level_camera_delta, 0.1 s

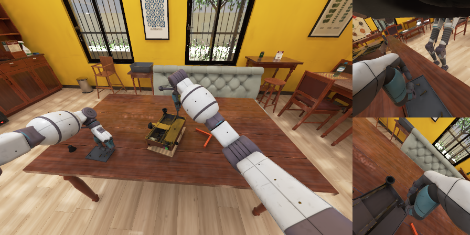R 12 448 695, 10 99 -7, 0 7 100, 22, tips 21 31 152, 33 75 154, 8 73 154. L -443 632 458, 0 96 -27, -95 8 29, 2, tips 24 -42 133, 27 -74 136, 9 -55 92. Base. Head 0 38. Camera 661, 0 62 79, 100 0 0

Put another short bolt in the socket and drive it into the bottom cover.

R500496501500500501485t504521494i498487495m500495498 L500500500500500500499t500500500i500500500m500500500 B500500500 E499501
